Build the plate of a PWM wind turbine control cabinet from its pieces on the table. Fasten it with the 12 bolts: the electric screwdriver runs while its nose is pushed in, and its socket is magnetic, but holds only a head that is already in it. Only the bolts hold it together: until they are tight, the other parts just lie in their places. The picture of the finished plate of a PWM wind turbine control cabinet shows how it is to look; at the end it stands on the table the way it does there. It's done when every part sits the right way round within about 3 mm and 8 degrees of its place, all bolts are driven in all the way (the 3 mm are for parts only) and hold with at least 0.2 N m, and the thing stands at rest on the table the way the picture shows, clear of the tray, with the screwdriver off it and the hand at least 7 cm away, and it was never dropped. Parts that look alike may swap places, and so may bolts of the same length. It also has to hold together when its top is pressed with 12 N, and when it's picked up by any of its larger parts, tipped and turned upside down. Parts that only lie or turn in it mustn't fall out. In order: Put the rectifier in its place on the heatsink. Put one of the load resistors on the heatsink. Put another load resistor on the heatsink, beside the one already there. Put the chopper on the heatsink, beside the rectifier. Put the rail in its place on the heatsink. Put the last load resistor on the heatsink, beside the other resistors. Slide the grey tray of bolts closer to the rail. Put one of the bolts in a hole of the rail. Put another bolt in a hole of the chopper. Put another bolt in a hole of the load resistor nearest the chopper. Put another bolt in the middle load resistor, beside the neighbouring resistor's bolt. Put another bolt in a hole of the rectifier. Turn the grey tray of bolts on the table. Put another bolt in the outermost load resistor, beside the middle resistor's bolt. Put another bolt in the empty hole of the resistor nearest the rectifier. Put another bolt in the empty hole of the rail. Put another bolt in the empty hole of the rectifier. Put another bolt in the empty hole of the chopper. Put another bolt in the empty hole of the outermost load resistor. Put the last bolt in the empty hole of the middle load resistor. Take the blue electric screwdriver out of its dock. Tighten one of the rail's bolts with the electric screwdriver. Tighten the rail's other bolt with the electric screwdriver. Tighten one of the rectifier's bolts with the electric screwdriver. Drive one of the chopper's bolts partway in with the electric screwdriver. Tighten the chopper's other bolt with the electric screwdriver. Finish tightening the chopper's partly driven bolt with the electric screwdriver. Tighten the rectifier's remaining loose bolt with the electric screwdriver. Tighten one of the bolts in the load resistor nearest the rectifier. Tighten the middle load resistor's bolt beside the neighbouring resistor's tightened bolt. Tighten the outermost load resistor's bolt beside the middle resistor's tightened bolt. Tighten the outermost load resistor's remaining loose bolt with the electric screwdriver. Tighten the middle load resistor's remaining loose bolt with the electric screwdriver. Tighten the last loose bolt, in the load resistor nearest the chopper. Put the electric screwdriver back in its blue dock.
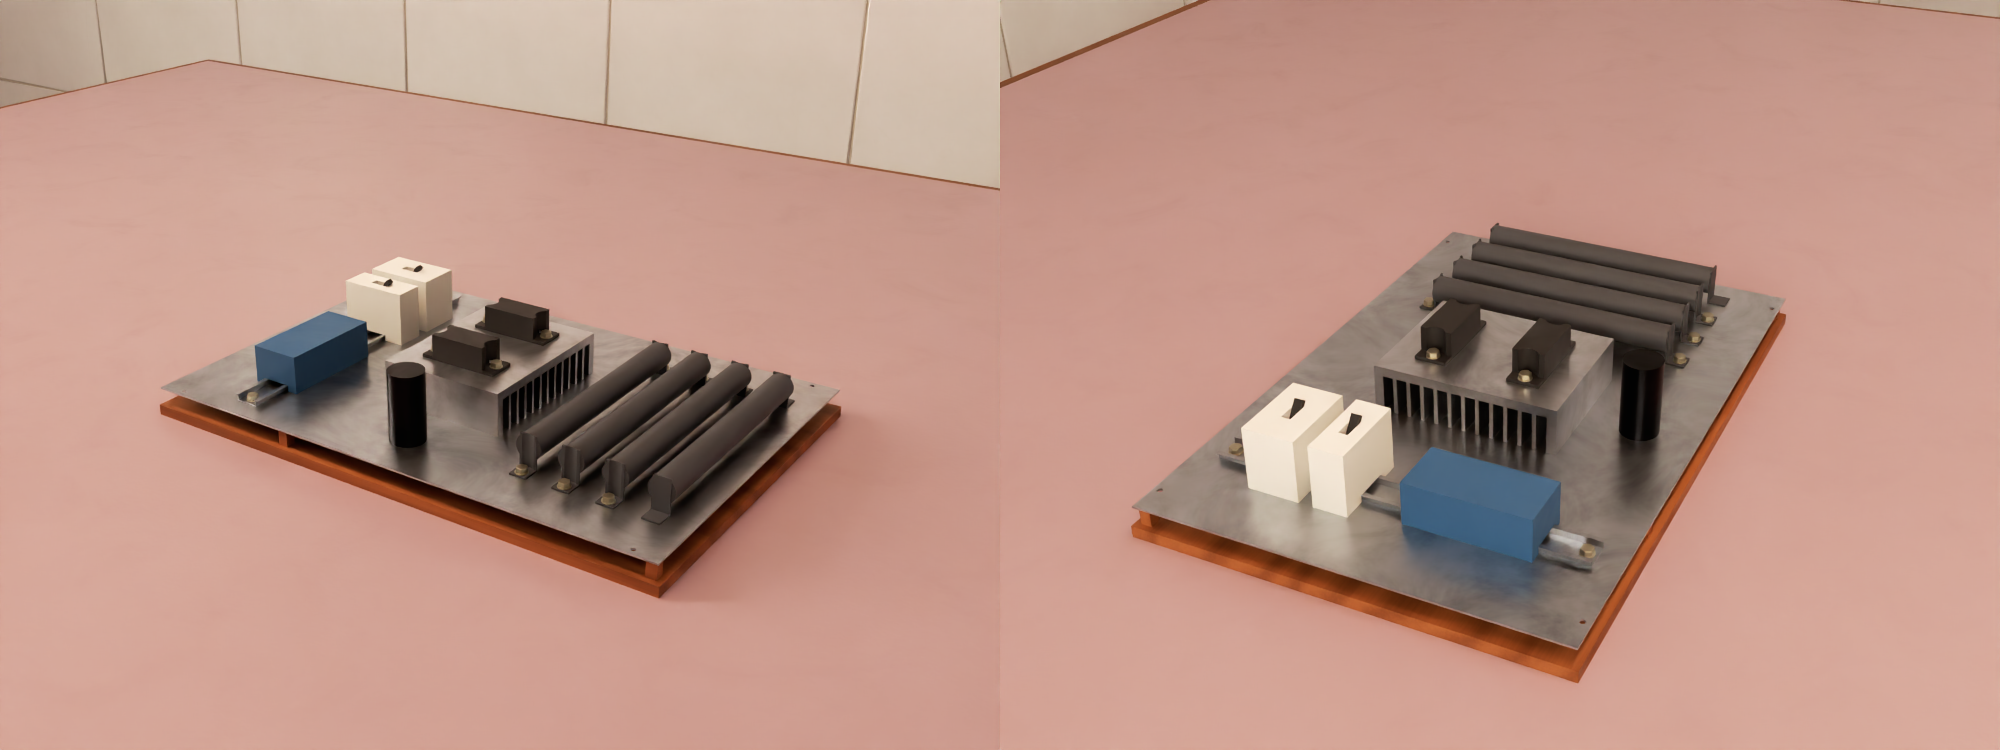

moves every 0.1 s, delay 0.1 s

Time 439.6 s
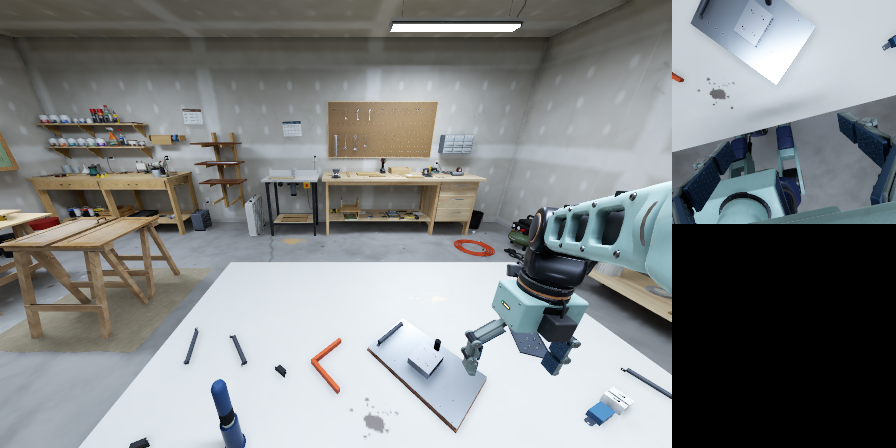C521 R580596322499600500600501501138e535504250

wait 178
B500501500
B500504500
B500507500
B500511500
B501514500
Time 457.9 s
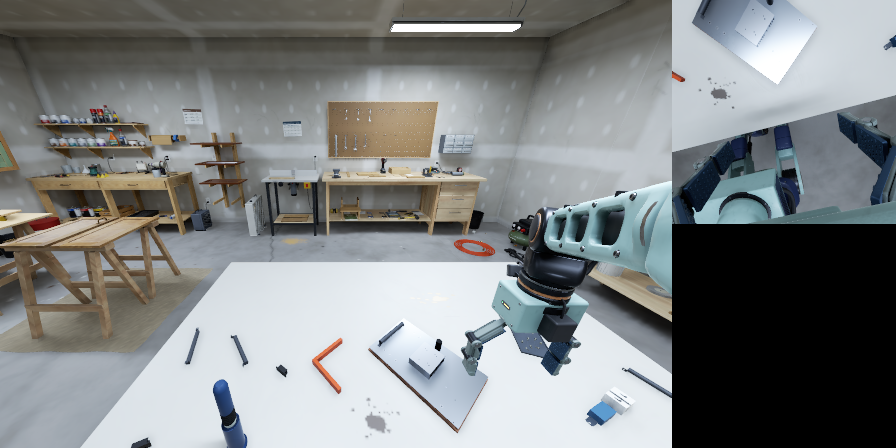C521 R580596322499600500600501501138e535504250

B501517500
B501520500
B500523501
B500525501
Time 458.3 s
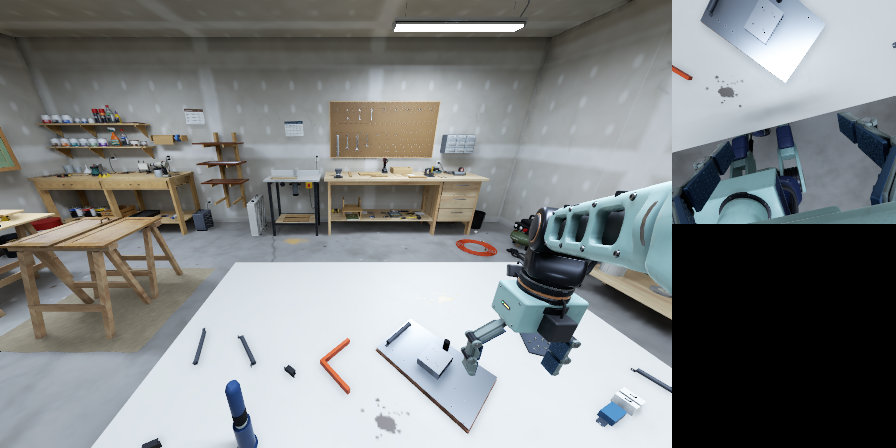C521 R580596322499600500600501501138e535504250

B501528500
B501530500
B501531500
B501533500
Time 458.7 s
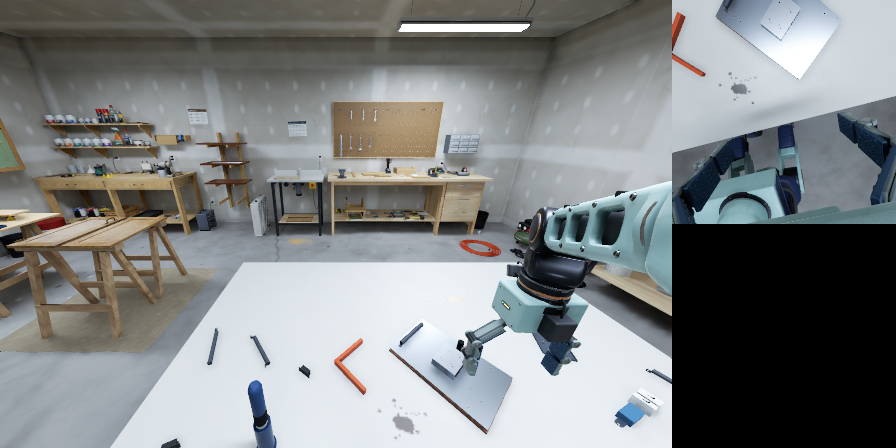C521 R580596322499600500600501501138e535504250

B501535501
B501537501
B501537500
B501538500
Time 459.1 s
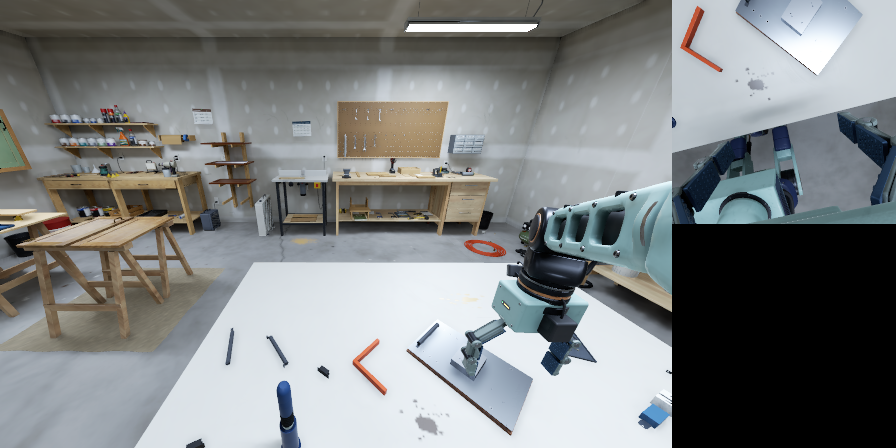C521 R580596322499600500600501501138e535504250

B501539501
B501539501
B502538500
B502538500
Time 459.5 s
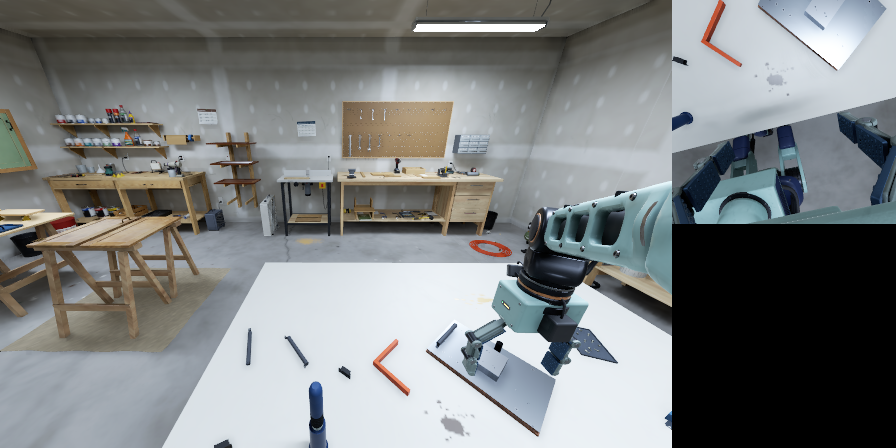C521 R580596322499600500600501501138e535504250

B501538500
B501536500
B501534501
B501533501
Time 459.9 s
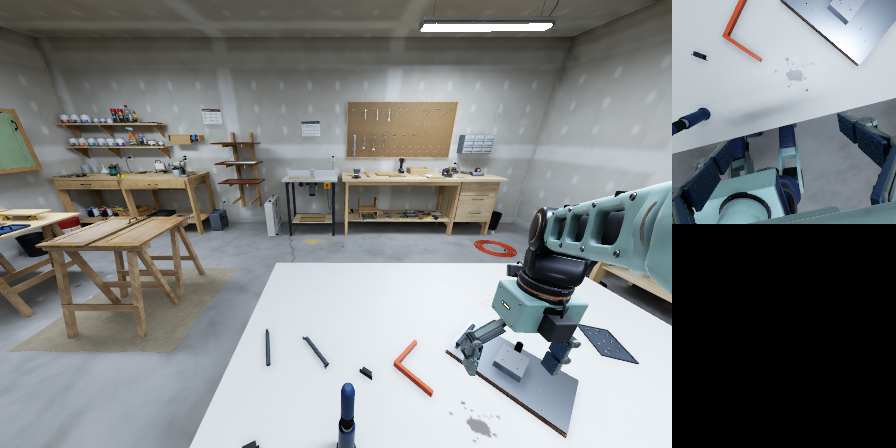C521 R580596322499600500600501501138e535504250

B501532500
B501530500
B501527500
B500525500
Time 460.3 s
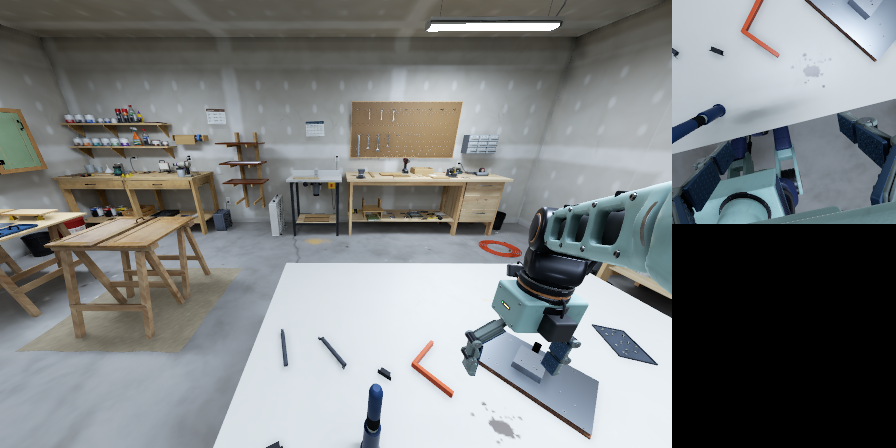C521 R580596322499600500600501501138e535504250

B500522500
B501520501
B501516501
B500513500
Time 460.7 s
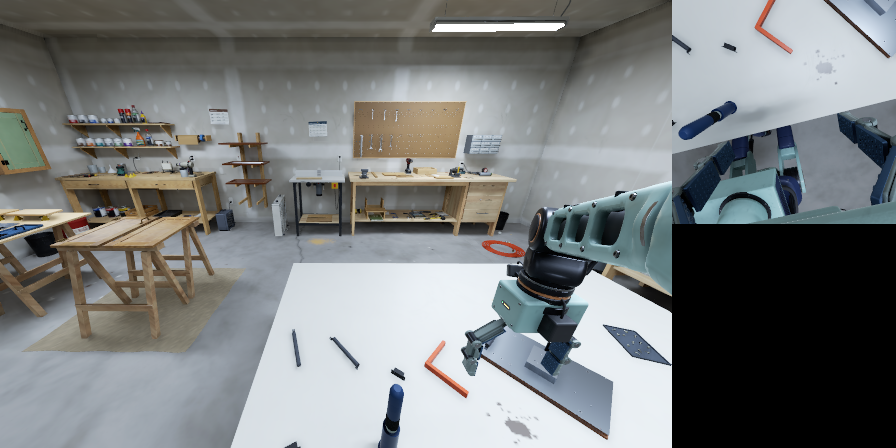C521 R580596322499600500600501501138e535504250

B500510500
B500507500
B500504500
hold
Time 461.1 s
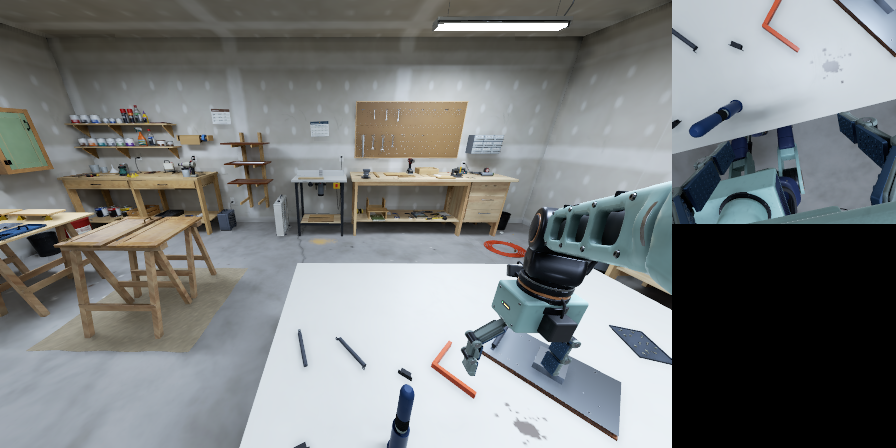C521 R580596322499600500600501501138e535504250

hold
hold
hold
hold
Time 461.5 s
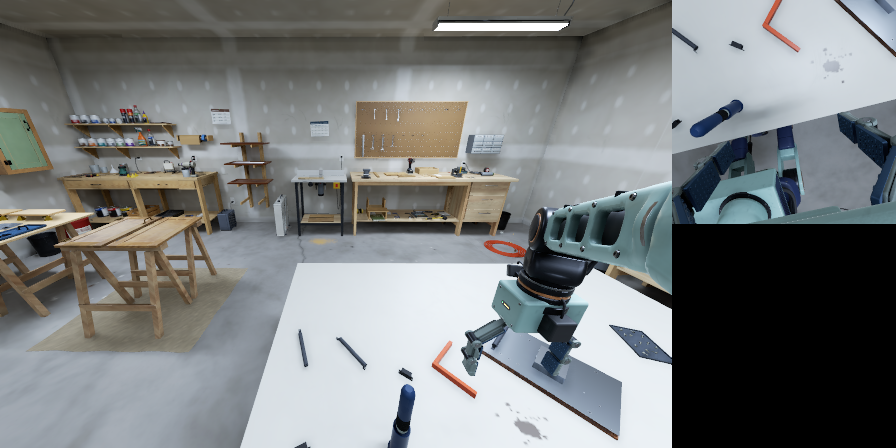C521 R580596322499600500600501501138e535504250

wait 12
R500500501500500500460
R499502505501500500460
R497505511501499500460
R495509518502498499460
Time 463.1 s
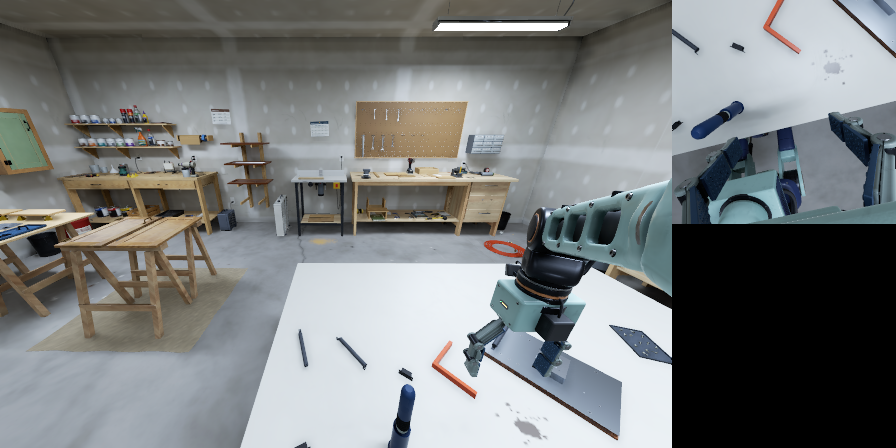C521 R580597323499600501600501501113e535504251

R491513526504498498460
R485516531505497498460
R479518533505497498467
R473519530505497498500
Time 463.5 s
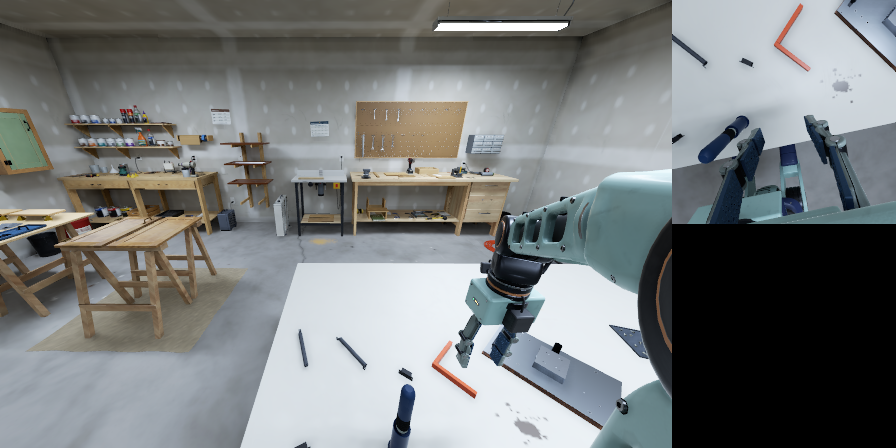C521 R574603335501600506600499505055e536504256

R467520528505496498500
R463520523504496497500
R462519519503497497500
R460519513502497498500
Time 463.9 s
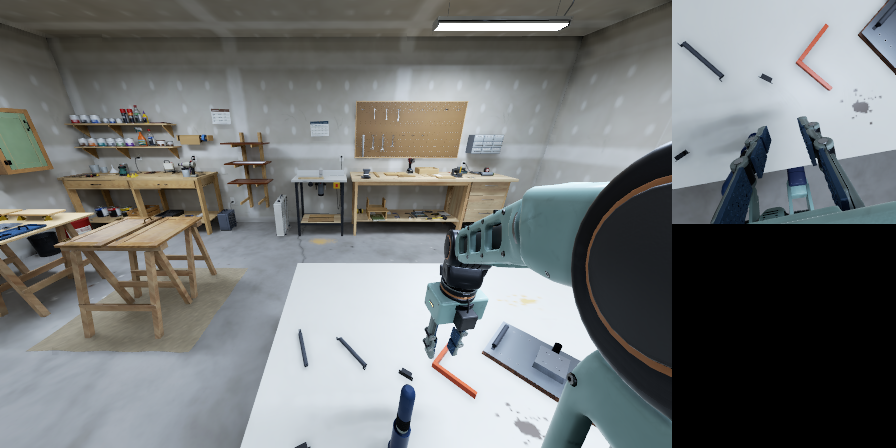C521 R559612346505599511599494510044e536505262

R458519509501496498500
R456519502499496498500
R457517497498497498500
R458518491497497498500
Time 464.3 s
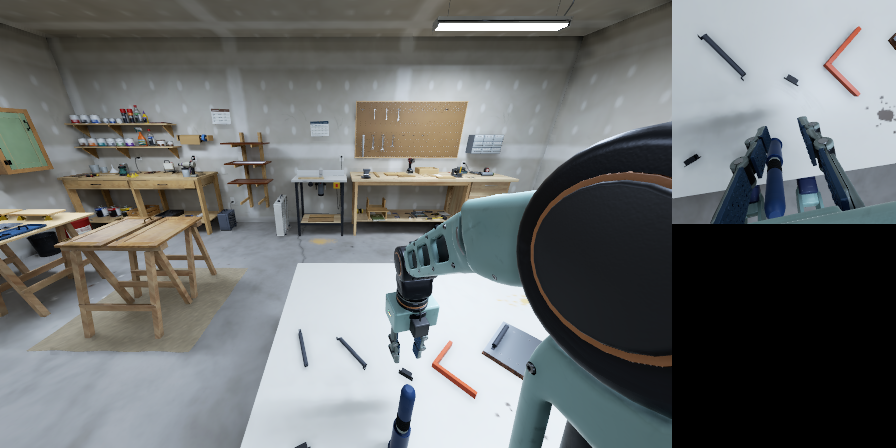C521 R541620349508599511598490515044e534505266

R458520487496497498500
R461520482495497498500
R464520477493497498500
R467520473491497498500
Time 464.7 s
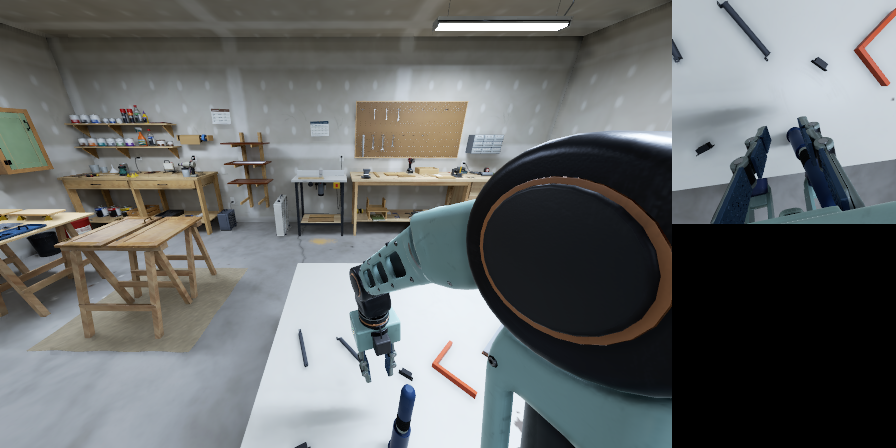C521 R523629342512599505597487520044e531506271

R471520472489497498500
R472521475487497498500
R470522481485497498500
R468523489484497498500
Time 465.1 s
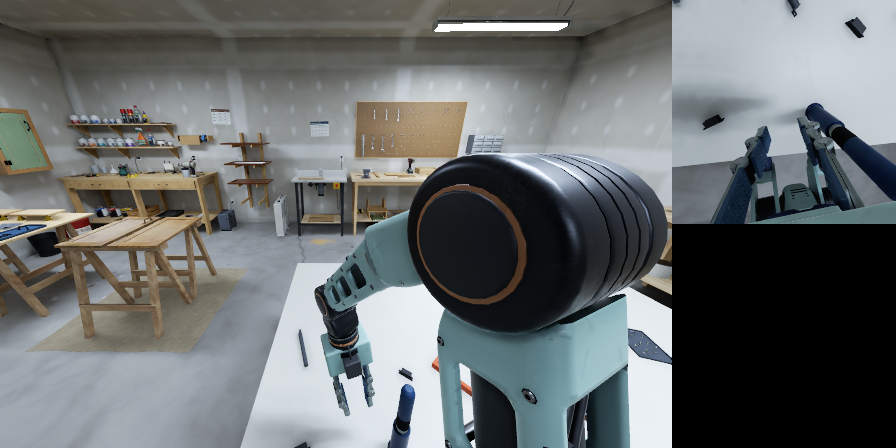C521 R509638331517598488595487527044e526508280

R466522494483498498500
R466521499482498498500
R468519502483498498500
R468517502483498498500
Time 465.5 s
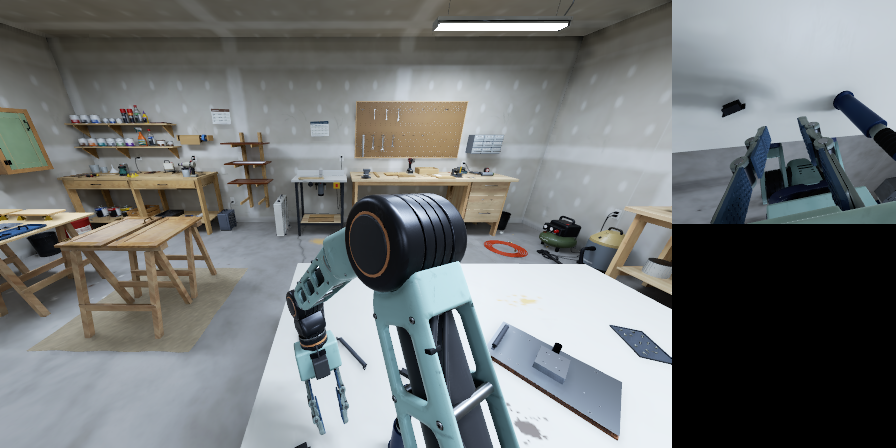C521 R495647329522591464594491533044e516520301

R470515502483499499500
R472517501484499499500
R475519501486499499500
R480518500488499500500
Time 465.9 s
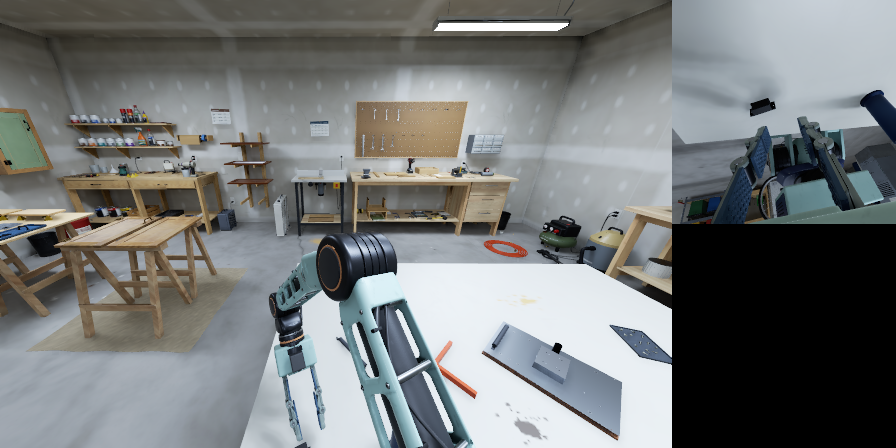C521 R480656330526576441593497537044e504544322

R487515501492500500500
R493511500496500500500
R496508500498500500500
hold
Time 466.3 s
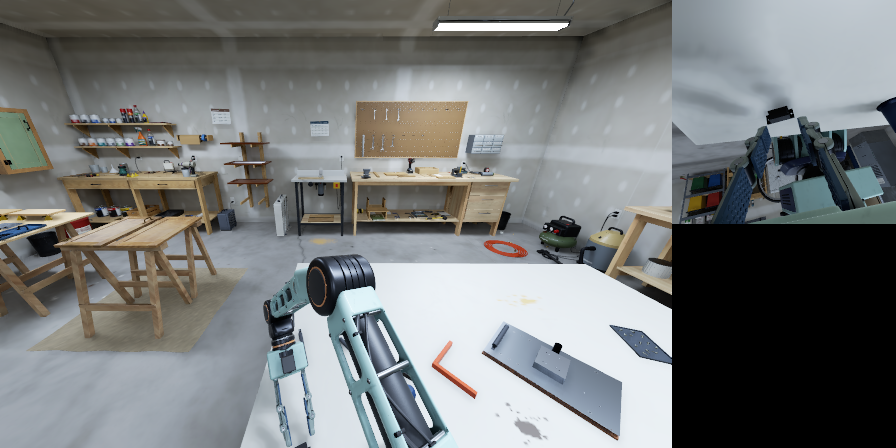C521 R476661330527571435592500538044e501552327

hold
hold
hold
hold
hold
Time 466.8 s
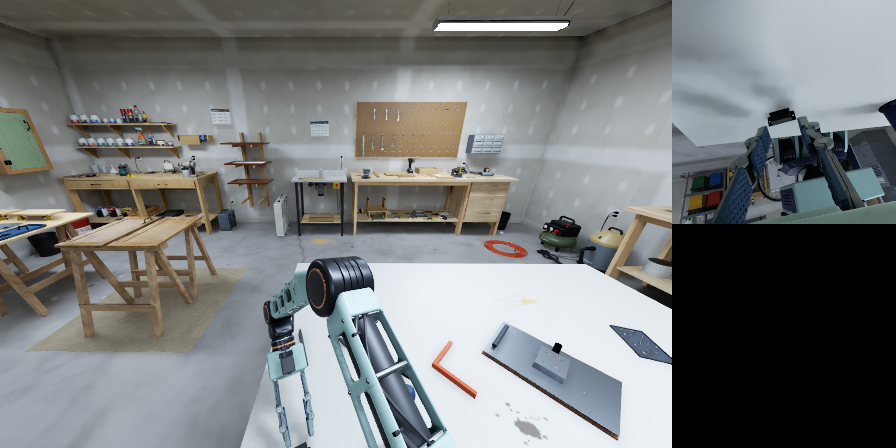C521 R476661330527570434593500538044e500554327

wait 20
R500501499
R500502498
R500505497
R500508496500499500500
R501510497
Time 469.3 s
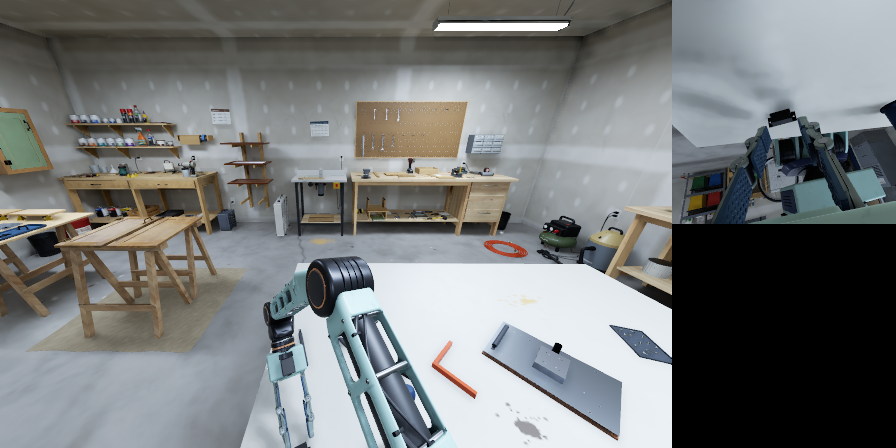C521 R476662329527571434593500538044e500554328

R501511498
R500510499
R500507500
R500504500
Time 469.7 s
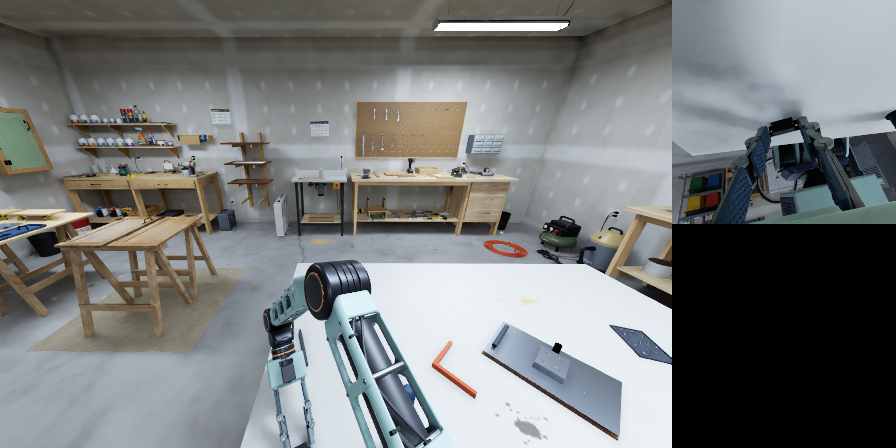C521 R476667328527570434592500539044e499556328

hold
R500501500500500500479
hold
hold
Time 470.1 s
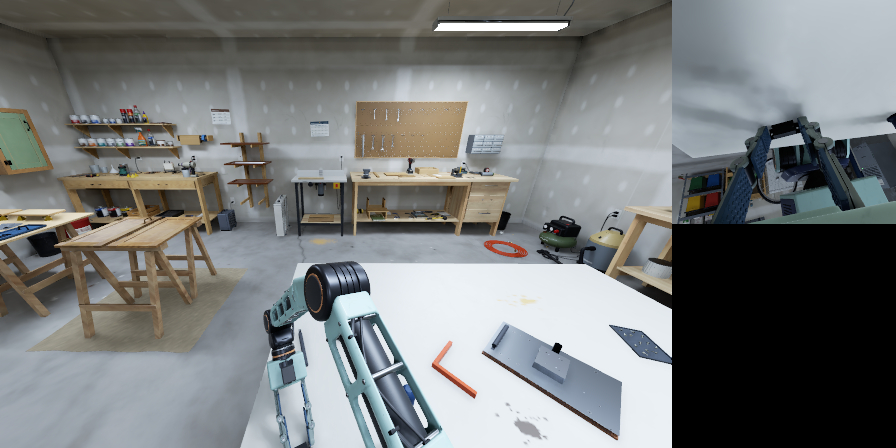C521 R476668328527570434592500539042e499557329

hold
hold
hold
hold
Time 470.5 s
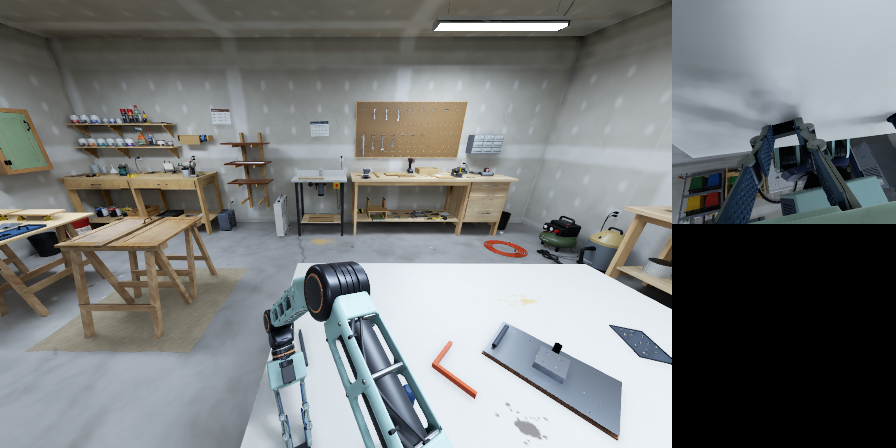C521 R476668328527570434592500539031e499557329

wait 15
R500500499
R500498499
R500494499
R501490500
R502487501500500499500
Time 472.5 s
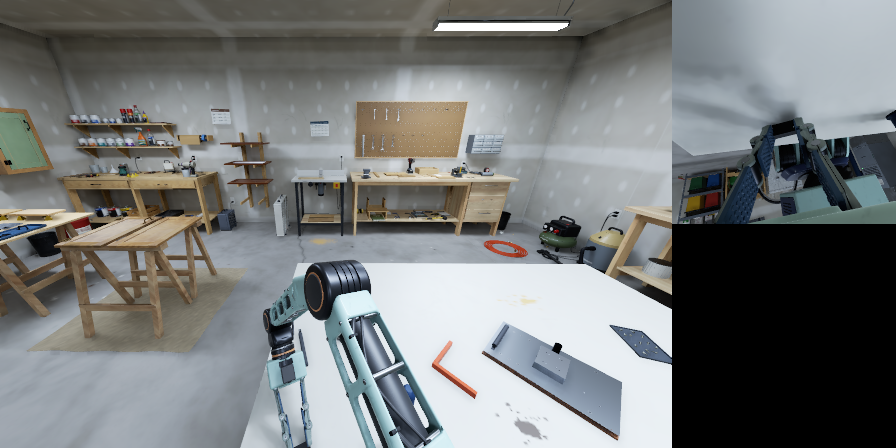C521 R476666328527571435592500539031e499556328

R504484502
R509481503502501498500
R516477504503502497500
R525474506505502496500
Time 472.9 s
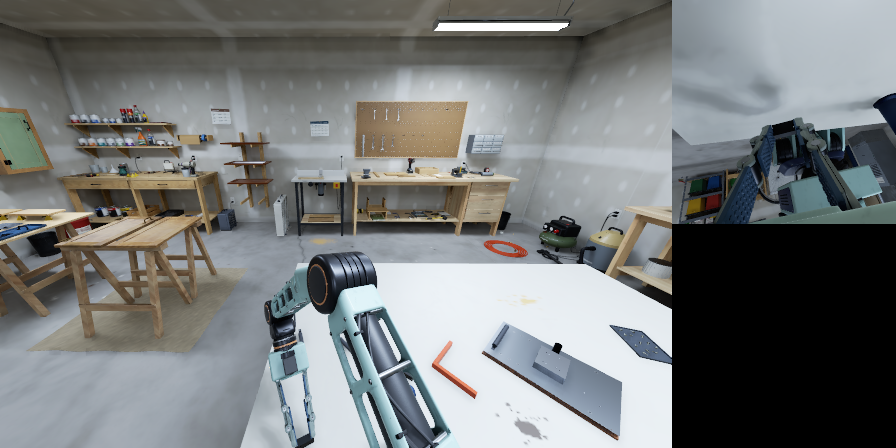C521 R479658329528571436593497538031e501551326

R533475508507503495500
R538479509509503494500
R542484511510504493500
R545489512510504493500
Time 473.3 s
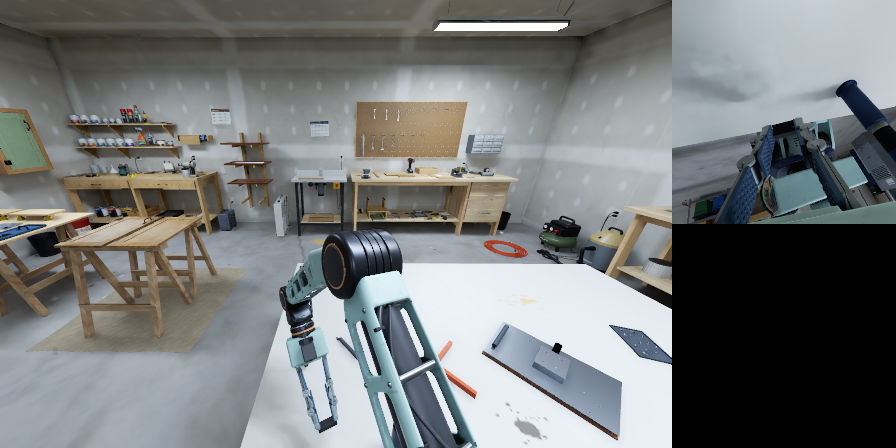C521 R496647334531577445594485531031e509535318

R548494512511505493500
R548497512511505493500
R549497512511505493500
R549498512512505494500
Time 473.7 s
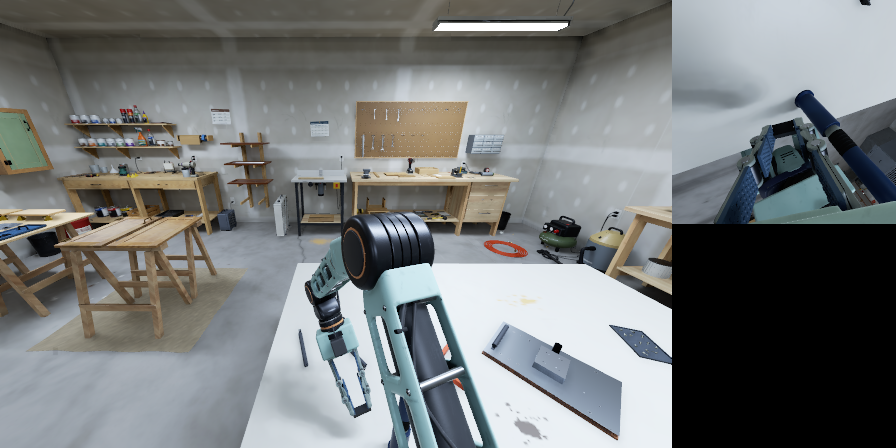C521 R518645339535583455594471519031e516527312

R547498511512505494500
R548497511512505494500
R548498512512505494500
R548498511512505495500
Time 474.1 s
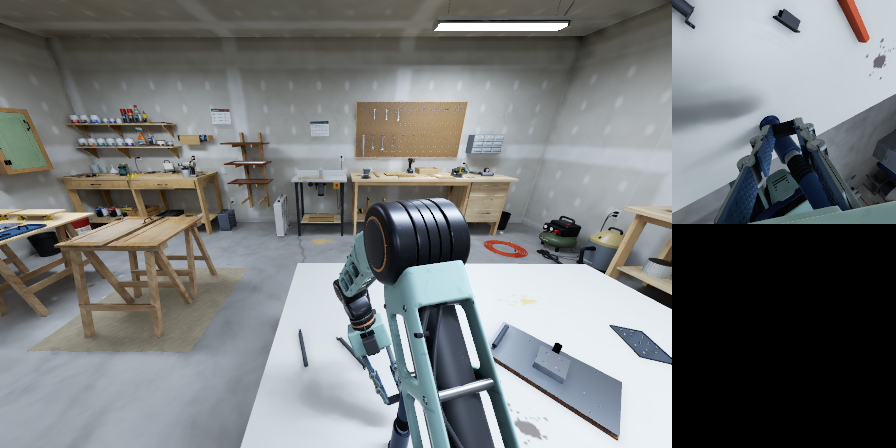C521 R539645344538587468592462505031e522522306

R548499511512505495500
R547499511512505495500
R547499512512506495500
R547499513513506496500
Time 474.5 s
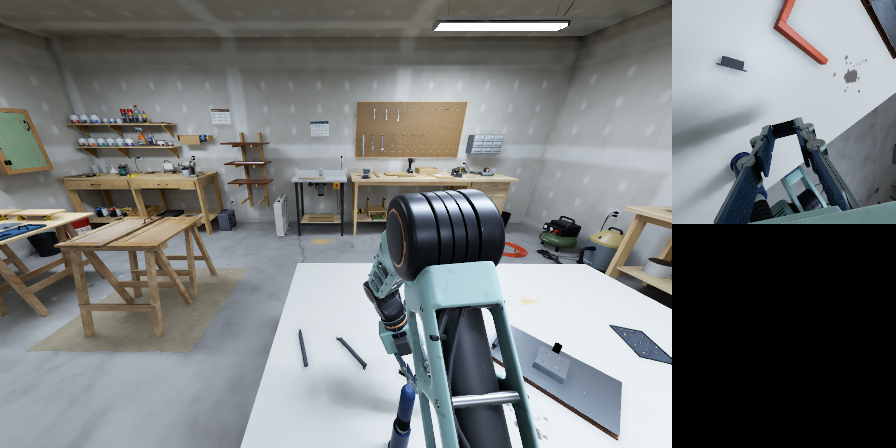C521 R558644348541589479590456492031e526519304

R548500513513505496500
R548500512513505496500
R548500512513506496500
R547500511512506497500
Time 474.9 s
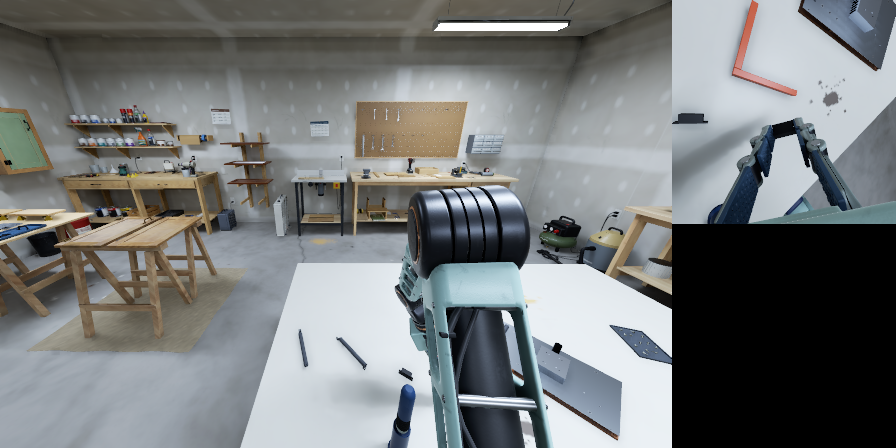C521 R579644354544589492586455475031e531518303

R547500511513505497500
R548501512513505497500
R548501512513506498500
R548501513513506498500
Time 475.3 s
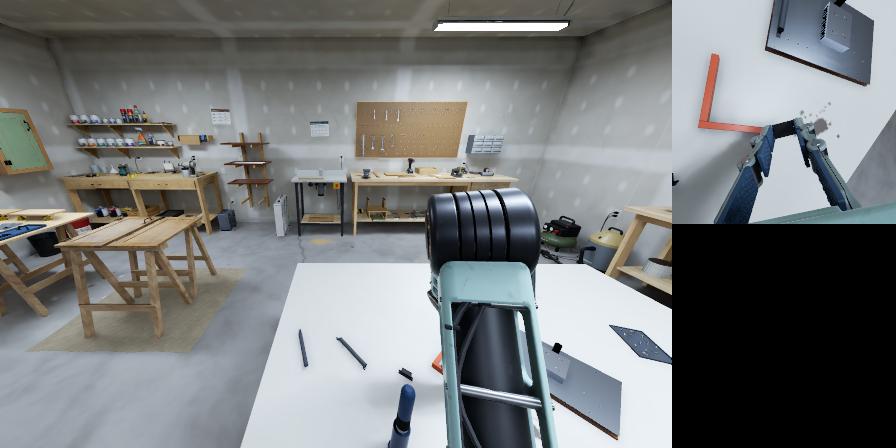C521 R600645359547588505581458459031e536520305

R548501512513505498500
R549502512514505498500
R549503513514505498500
R548503512513505499500
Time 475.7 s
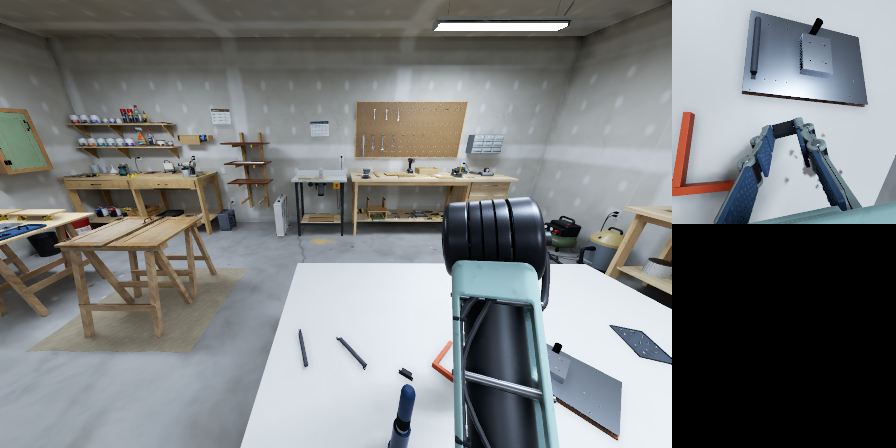C521 R621646365550585518577467445031e543523309

R548502512514505499500
R547502513514505500500
R548503513513505500500
R548504512513505500500
